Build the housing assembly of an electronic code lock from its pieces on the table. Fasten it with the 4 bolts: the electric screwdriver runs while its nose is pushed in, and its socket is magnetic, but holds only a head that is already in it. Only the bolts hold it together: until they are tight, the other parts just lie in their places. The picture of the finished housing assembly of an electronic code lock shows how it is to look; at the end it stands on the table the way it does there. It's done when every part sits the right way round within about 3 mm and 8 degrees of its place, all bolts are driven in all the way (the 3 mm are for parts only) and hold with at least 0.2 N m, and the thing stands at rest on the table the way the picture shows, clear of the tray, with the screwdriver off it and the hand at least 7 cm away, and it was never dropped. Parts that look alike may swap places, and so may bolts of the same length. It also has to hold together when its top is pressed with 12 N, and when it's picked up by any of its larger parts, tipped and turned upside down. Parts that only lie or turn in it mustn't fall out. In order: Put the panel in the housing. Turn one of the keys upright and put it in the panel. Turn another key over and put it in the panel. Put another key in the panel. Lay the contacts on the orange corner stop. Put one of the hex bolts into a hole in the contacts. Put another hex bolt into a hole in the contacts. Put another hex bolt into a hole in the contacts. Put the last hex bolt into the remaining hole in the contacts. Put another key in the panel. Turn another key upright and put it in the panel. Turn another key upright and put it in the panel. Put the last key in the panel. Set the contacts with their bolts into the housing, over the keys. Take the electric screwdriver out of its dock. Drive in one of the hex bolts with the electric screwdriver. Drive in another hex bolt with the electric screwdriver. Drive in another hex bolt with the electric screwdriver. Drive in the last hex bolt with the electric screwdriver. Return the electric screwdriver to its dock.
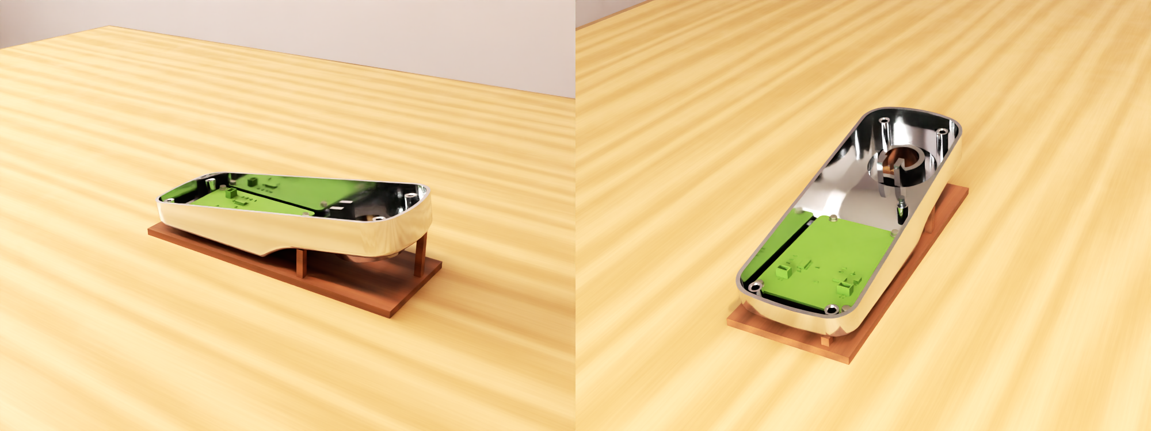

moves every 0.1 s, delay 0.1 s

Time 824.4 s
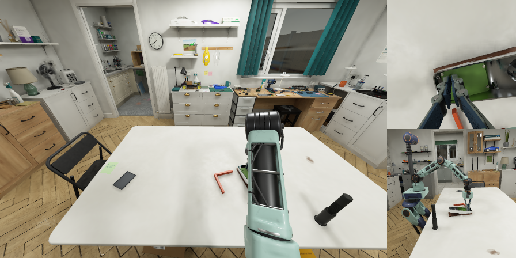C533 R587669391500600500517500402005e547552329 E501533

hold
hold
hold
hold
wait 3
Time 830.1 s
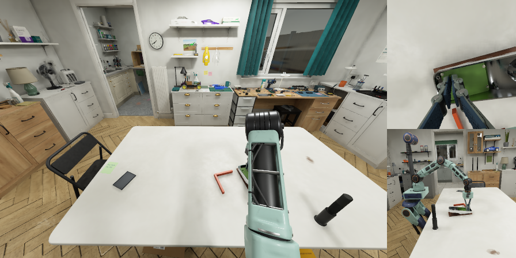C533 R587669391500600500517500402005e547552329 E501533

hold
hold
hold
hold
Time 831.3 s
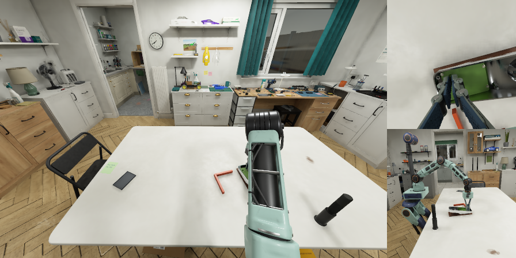C533 R587669391500600500517500402005e547552329 E501533

hold
hold
hold
hold
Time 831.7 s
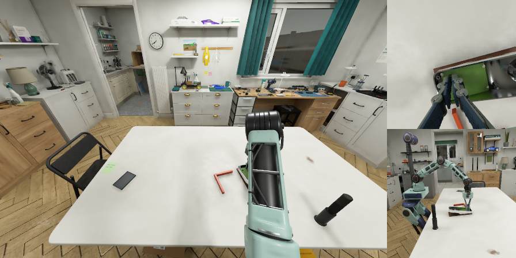C533 R587669391500600500517500402005e547552329 E501533

hold
hold
hold
hold
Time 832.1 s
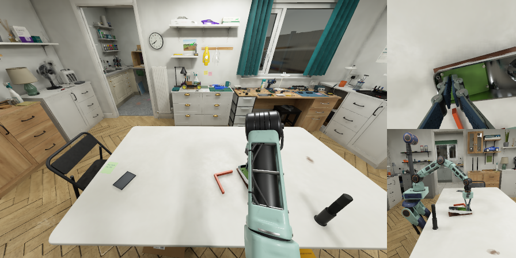C533 R587669391500600500517500402005e547552329 E501533

hold
hold
hold
hold
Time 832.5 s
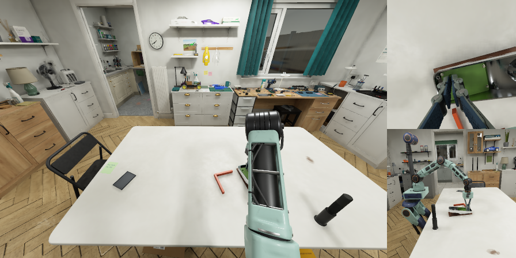C533 R587669391500600500517500402005e547552329 E501533

hold
hold
hold
hold
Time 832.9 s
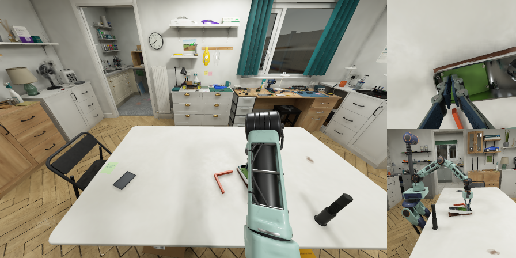C533 R587669391500600500517500402005e547552329 E501533

hold
hold
hold
R501500500
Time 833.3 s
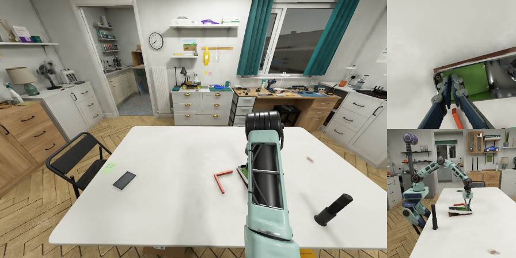C533 R587669391500600500517500402005e547552329 E501533

hold
R500501500
hold
hold
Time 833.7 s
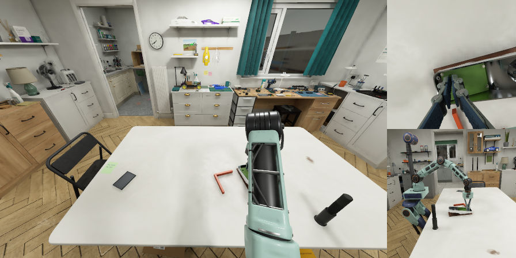C533 R587669391500600500517500402005e547552329 E501533

hold
hold
hold
hold
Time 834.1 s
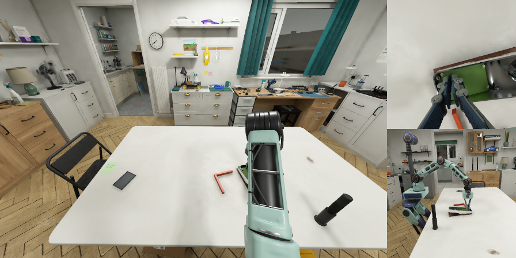C533 R587669391500600500517500402005e547552329 E501533

hold
R500501500
R500503500
R500505500
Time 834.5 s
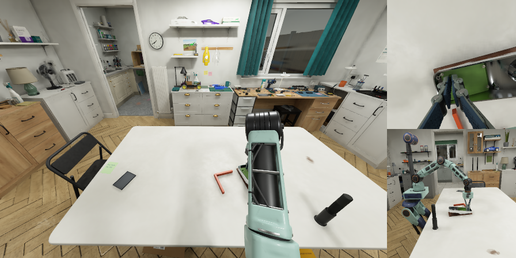C533 R587670391500600500517500402005e547552329 E501533

hold
hold
hold
hold
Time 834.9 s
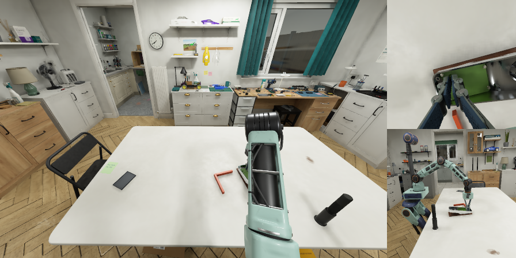C533 R587671391500600500517500402005e547553329 E501533

hold
hold
R500500500500500500514
R500500500500500500504
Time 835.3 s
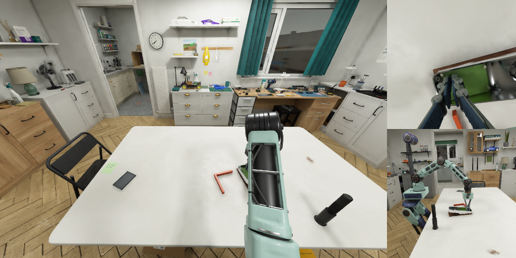C533 R587671391500600500517500402005e547553329 E501533

hold
hold
hold
hold
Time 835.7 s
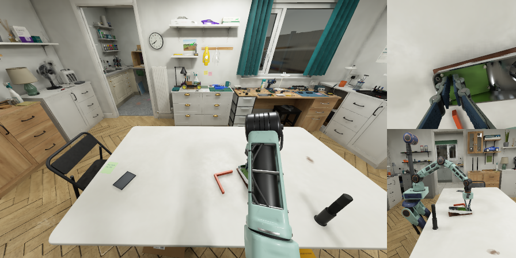C533 R587671391500600500517500402010e547553329 E501533

hold
hold
hold
hold
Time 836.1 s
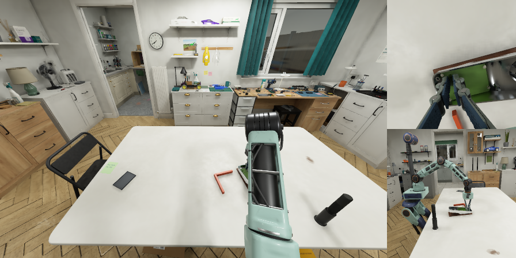C533 R587671391500600500517500402010e547553329 E501533

hold
hold
hold
hold
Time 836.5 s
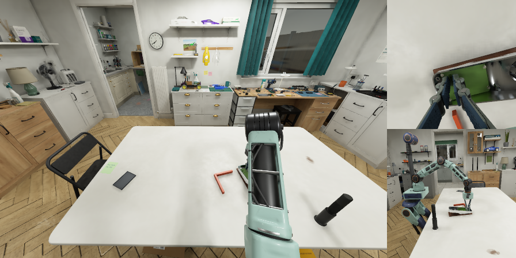C533 R587671391500600500517500402010e547553329 E501533

hold
hold
hold
hold
hold
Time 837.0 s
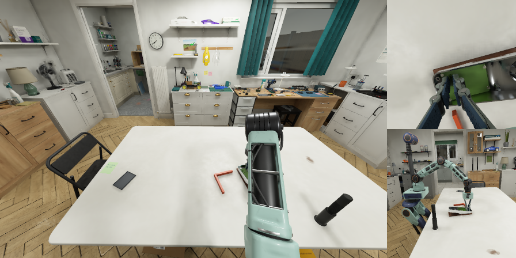C533 R587671391500600500517500402010e547553329 E501533

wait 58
R500497500
R501493500
R501486499
R500478499500500500538
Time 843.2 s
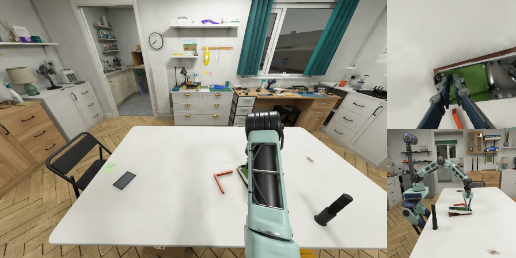C533 R587669391500600500517500402010e547552329 E501533

R501469497
R504462494500501500500
R507457492500503500500
R509455491500503500500
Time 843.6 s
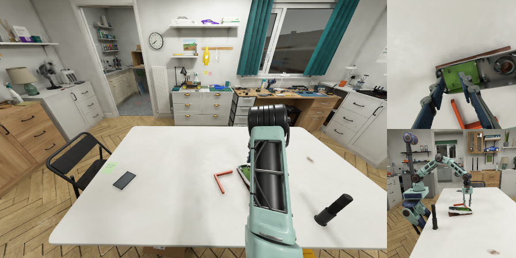C533 R588655389500600500516500401044e546545325 E501533

R510454489499503501500
R513452488499504501500
R515453486500504500500
R517454483500504500500
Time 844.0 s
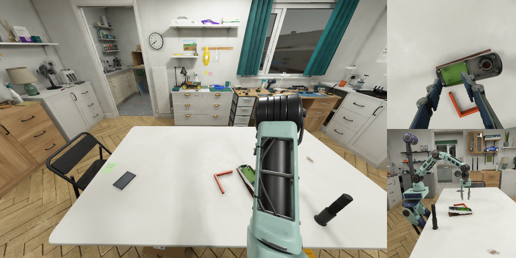C533 R593634385500600500511500401048e546536317 E501533

R519461479499506500500
R522469476499507500500
R526481471499508500500
R530490466499509500500
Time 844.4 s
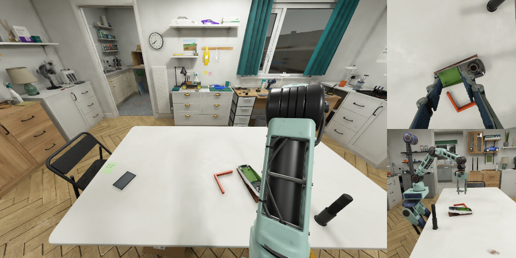C533 R602618375500600500502500400048e547528309 E501533

R533497465499510501500
R535501464500511500500
R535501464500511500500
R534500463499511500500
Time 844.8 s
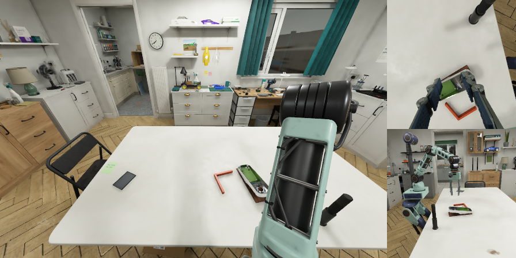C533 R616617360500600500486500401048e552525304 E501533

R534500463499511500500
R533500463500511500500
R532499465500510500500
R532500466499510499500
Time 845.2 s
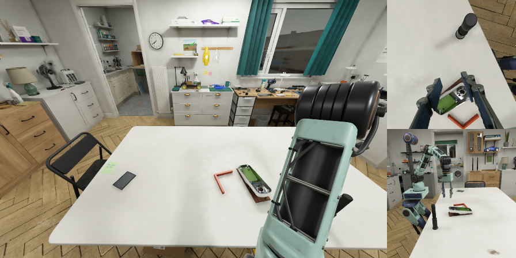C533 R630617344499600500470500405048e558525300 E501533

R532501464499510499500
R533501462500510500500
R531500463500510500500
R529500467500509500500
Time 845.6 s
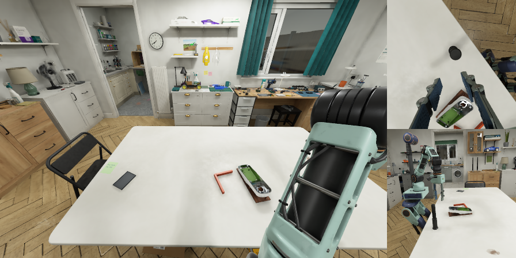C533 R644617328499600500456499410048e565526297 E501533

R520500478500506499500
R512500486500504499500
R505500495
hold
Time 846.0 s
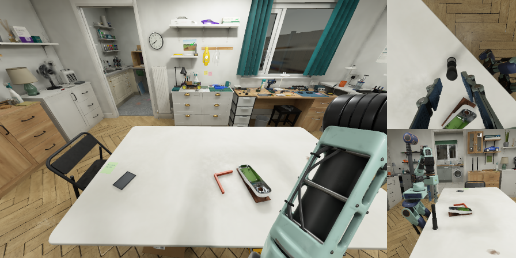C533 R652617319500600500449500414048e570527295 E501533

hold
hold
hold
hold
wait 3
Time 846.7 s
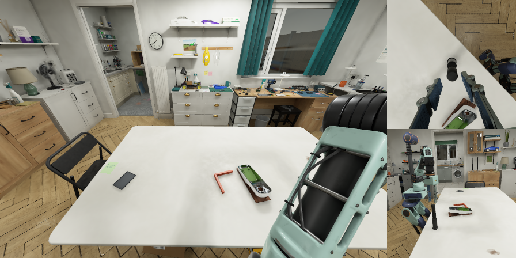C533 R652617319500600500449500414048e570527295 E501533

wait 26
R500501500
R499504500
R499510500
R499517500
R500524499
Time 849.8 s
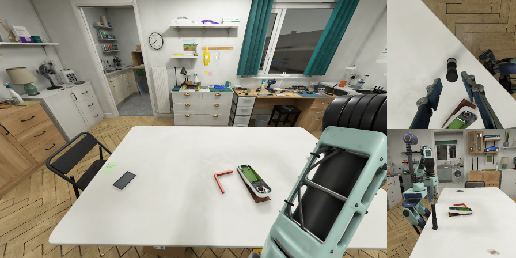C533 R652620319500600500449500414048e570528295 E501533

R500530500
R500533500
R500534500
R499535500
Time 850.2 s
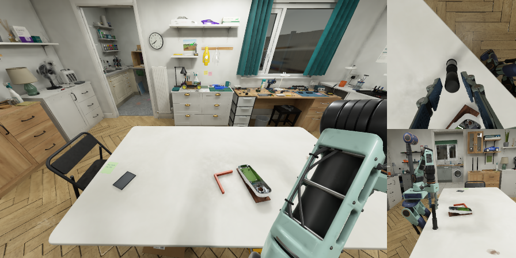C533 R652633319500600500449499414048e573531297 E501533

R499533501500500500500
R499529501
R500522500
R500515500
